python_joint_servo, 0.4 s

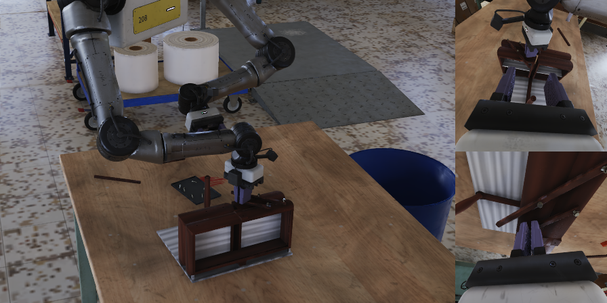R joints 31 22 -58 88 37 -89 146, 459 -110 179, 0 0 -100, 100 -10 -1, 6. L joints 44 21 -117 118 -39 -83 -83, 312 -29 273, 83 -43 -36, -46 -89 0, 54. Torso joints 584. Base. Camera 1321 -1507 1174, -49 74 -46, 83 56 2
right.servo_j([0.538, 0.378, -1.005, 1.535, 0.653, -1.553, 2.549])
right.gripper.move(0.006)
left.servo_j([0.769, 0.365, -2.035, 2.062, -0.680, -1.447, -1.448])
left.gripper.move(0.054)
torso.move(0.584)
base.move(0.000, 0.000, 0.000)

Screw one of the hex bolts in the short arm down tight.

right.servo_j([0.580, 0.405, -1.073, 1.541, 0.701, -1.524, 2.290])
right.gripper.move(0.020)
left.servo_j([0.769, 0.366, -2.035, 2.065, -0.679, -1.449, -1.450])
torso.move(0.583)
